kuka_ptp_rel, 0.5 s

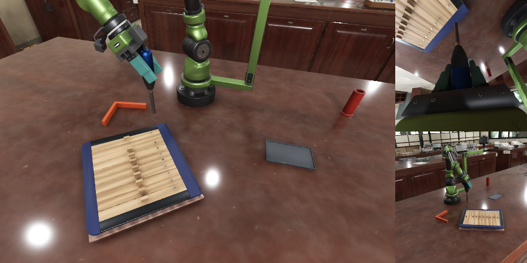R joints 41 6 15 108 -7 106 -164, 299 -34 243, -9 57 -82, -99 -14 1, 40. Camera 785 231 508, -72 -20 -66, -29 96 2

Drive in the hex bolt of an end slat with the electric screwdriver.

PTP_REL {A1 0.61, A2 5.63, A3 -1.58, A4 3.39, A5 2.86, A6 -9.80, A7 -0.84}
GRIP(30.0)
